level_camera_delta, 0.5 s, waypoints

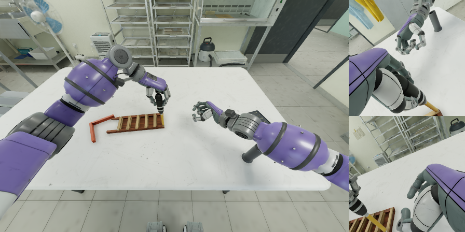R 81 401 353, -86 48 13, 15 0 99, 11, tips 17 28 106, 18 66 108, 7 43 74, -10 40 66. L -63 356 376, 5 100 -2, -99 5 -12, 22, tips 16 -25 125, 24 -62 125, 6 -61 126, -10 -43 56. Base. Head 0 50. Camera 1307, 0 77 64, 100 0 0

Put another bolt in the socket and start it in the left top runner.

R500500500500500500499t500500500i500499500m500500500r500500500 L500503500500500500485t501478493i497511496m500511495r500500500
